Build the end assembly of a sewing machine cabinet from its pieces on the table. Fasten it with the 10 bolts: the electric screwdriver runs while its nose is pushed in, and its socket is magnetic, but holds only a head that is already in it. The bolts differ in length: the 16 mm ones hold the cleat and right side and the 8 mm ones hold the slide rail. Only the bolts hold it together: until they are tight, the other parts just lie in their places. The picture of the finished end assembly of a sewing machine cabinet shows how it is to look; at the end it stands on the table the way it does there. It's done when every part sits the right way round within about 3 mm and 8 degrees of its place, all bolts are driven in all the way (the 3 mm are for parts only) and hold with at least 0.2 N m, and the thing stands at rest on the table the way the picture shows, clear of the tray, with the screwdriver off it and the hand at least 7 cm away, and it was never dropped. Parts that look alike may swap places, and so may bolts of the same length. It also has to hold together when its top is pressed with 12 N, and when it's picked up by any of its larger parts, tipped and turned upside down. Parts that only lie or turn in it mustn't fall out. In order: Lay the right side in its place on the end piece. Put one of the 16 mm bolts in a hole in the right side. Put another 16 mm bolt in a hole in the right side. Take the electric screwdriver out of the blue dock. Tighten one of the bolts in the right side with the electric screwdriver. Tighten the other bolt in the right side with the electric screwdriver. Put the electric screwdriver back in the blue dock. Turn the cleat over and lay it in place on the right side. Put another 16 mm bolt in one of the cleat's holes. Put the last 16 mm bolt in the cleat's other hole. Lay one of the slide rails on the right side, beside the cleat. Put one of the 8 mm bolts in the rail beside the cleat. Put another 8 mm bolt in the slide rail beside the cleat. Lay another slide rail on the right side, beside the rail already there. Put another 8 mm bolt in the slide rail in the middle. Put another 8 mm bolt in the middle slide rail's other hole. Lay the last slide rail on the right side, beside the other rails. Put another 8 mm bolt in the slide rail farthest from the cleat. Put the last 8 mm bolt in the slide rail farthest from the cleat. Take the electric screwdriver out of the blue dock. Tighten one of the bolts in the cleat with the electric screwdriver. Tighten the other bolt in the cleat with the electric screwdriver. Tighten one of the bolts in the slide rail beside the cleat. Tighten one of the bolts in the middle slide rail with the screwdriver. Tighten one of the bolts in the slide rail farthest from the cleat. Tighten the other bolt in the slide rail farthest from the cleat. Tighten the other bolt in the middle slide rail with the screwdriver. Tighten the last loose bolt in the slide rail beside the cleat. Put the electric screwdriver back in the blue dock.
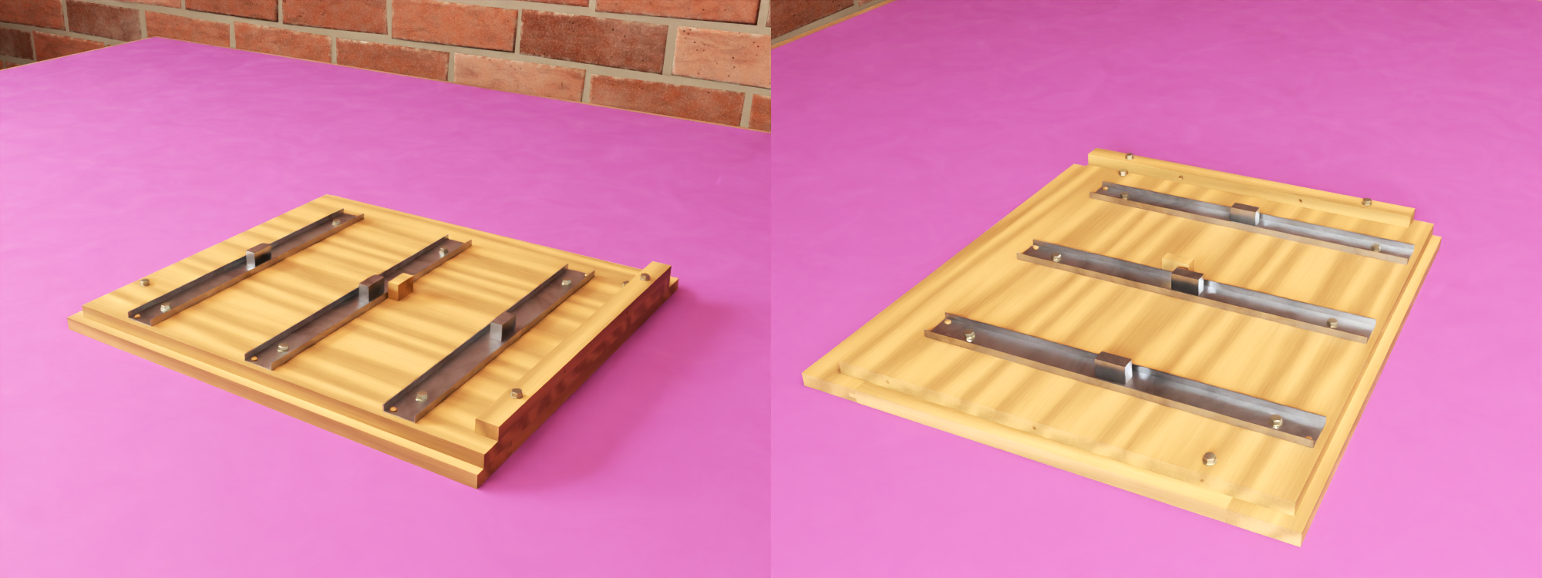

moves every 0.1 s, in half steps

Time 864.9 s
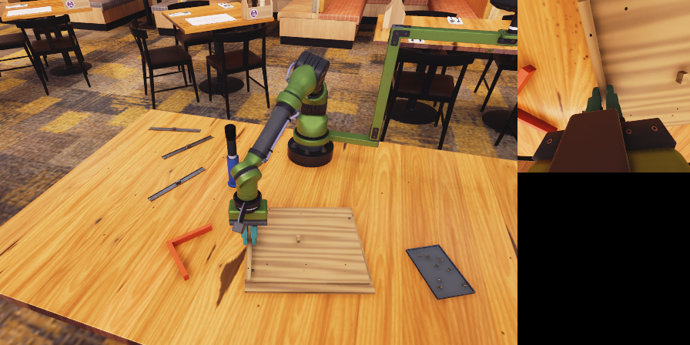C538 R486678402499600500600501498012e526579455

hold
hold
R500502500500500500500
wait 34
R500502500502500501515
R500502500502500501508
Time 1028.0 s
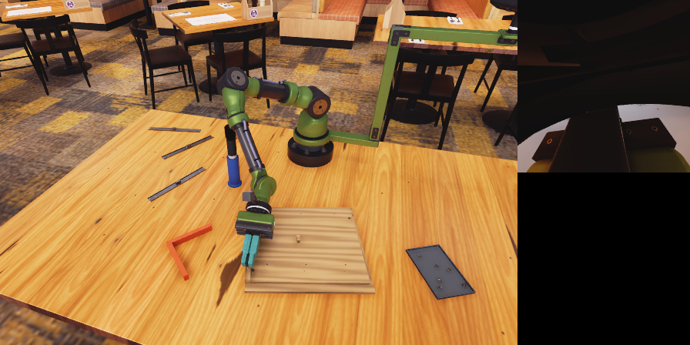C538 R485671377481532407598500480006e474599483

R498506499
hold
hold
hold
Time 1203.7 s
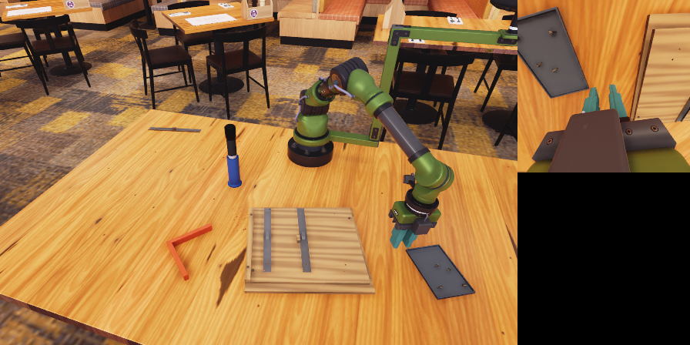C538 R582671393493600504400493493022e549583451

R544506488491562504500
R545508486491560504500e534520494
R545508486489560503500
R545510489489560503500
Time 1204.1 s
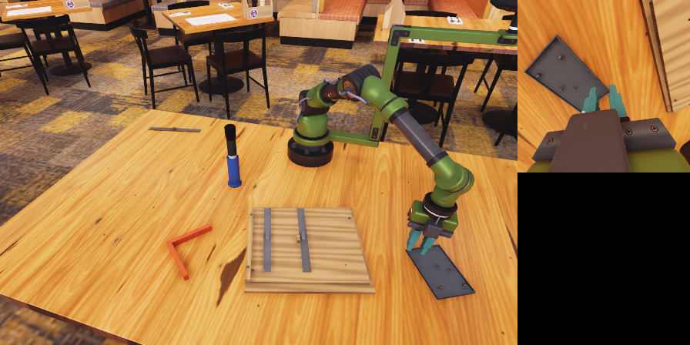C538 R592673390491600501408492538022e557587450

R546508487490560501500
R545510486488560500500
R545508486488560500500
R542508487488558500500
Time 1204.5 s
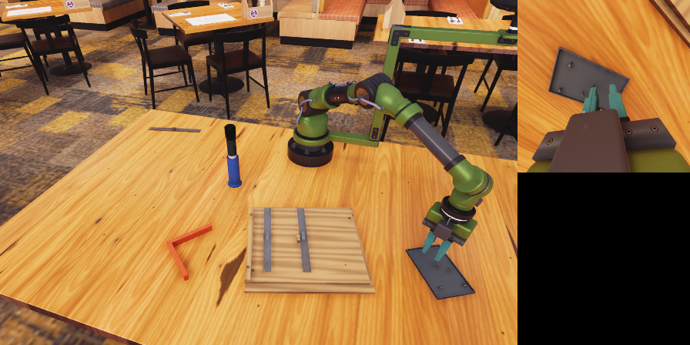C538 R602675387490599497433495574022e566592450

R539508488489552498500
R530508492491540499500
R521506496494528499500
R511502497497516498500
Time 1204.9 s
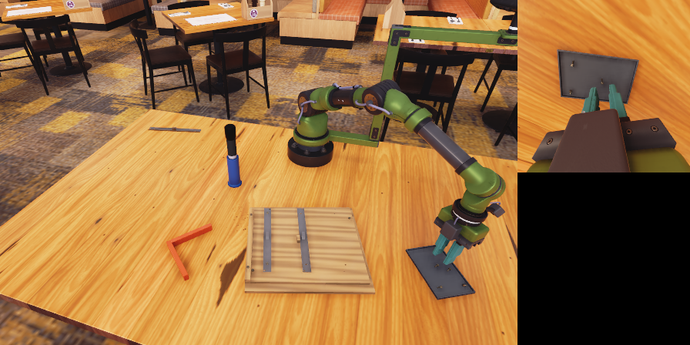C538 R608676386490599495455500590022e572597450

R505500499498506499500
hold
R500500500
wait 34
R500502500500500500491
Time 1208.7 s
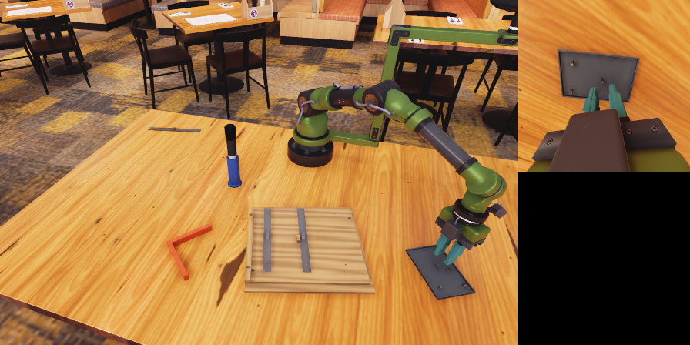C538 R608676385490599494456501590022e572597450

R500506500
R500512500
R498516499
R498516499
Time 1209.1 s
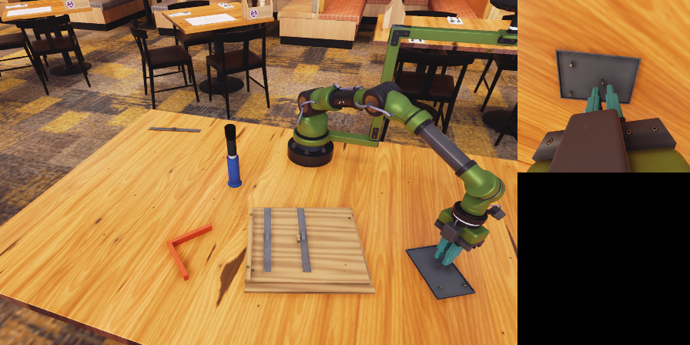C538 R608678385490599494456501590013e572598450

R498518499
R500518500500502500500
R500516500
R500510500
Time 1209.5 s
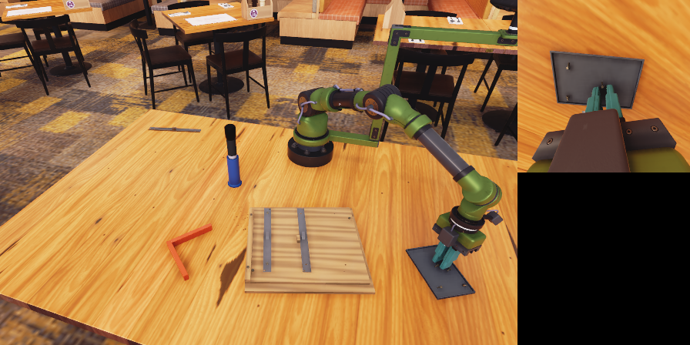C538 R608682385490599495457500590013e572600449

hold
hold
R500502500500500500487
hold
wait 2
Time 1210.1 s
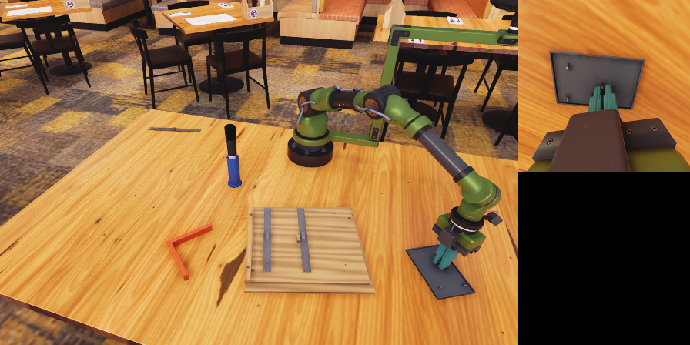C538 R608682385490599495457501590006e572600449

hold
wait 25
R500500500
R500496500
R497486501502498501500
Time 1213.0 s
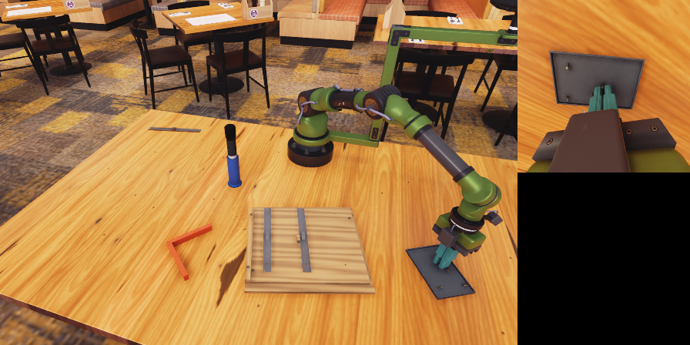C538 R608682385490599495457500590006e572600449

R494476503501494503500
R481470510505486507500
R468470516511476513500
R452474523516466521500
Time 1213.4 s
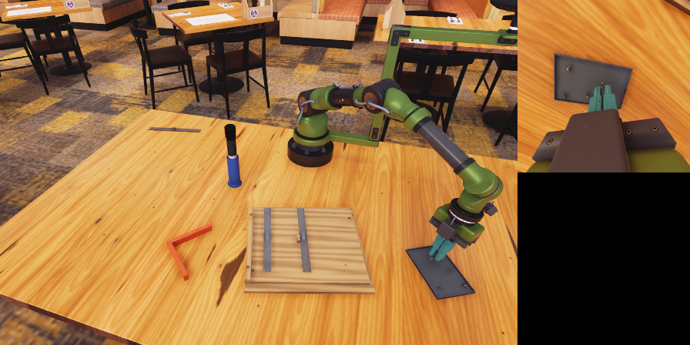C538 R603675388484599498446493584006e572596451

R440478532520456525500
R436480535525452526500
R433482536527450525500
R433486536530450524500e488482505
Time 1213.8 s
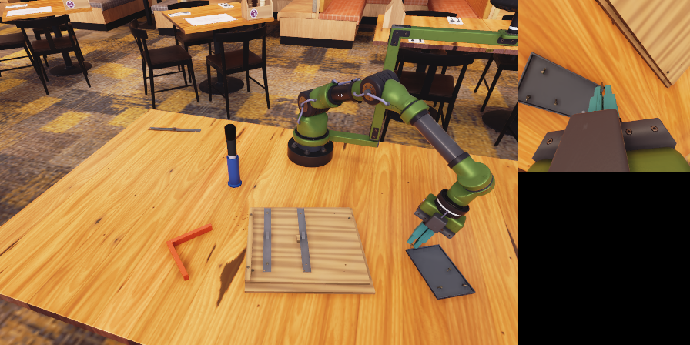C538 R589671395465594506424468556006e570591453

R432486535532452525500
R433488533533452523500
R435488532535452520500
R435490532536454518500
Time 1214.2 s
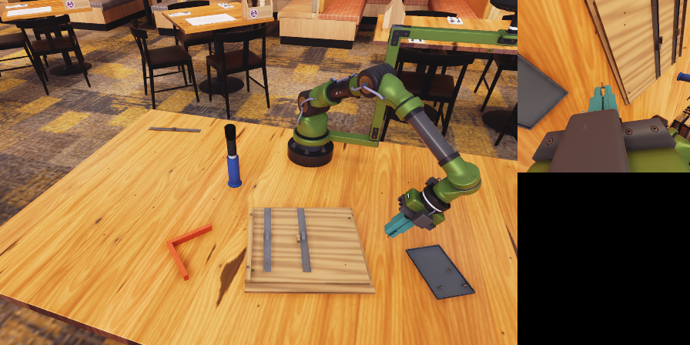C538 R575669402448585512417447517006e568587454

R435492532537454519500
R435492532537454519500
R435494532540456518500
R435494532541458517500
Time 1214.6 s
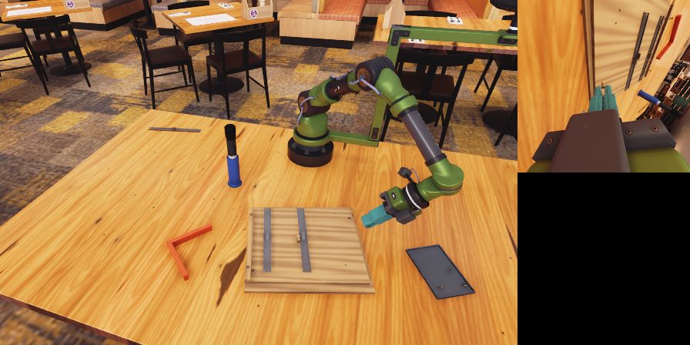C538 R561667409433573514426438474006e566583456

R435496532542458515500
R437496533544458516500
R437498533544460516500
R437498533545460514500
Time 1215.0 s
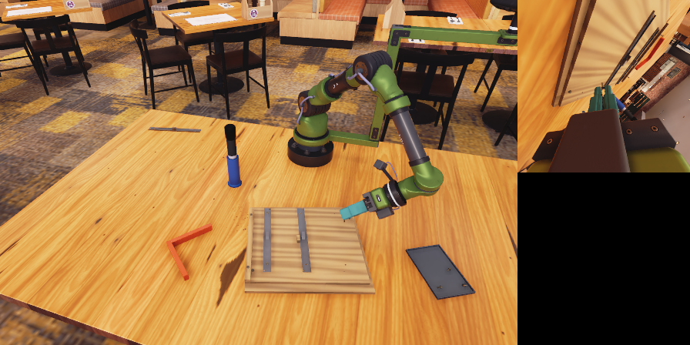C538 R547667416421560513447445435006e565580458

R435500532547462515500
R436502530547464515500
R438502531548464513500
R438502531548464513500
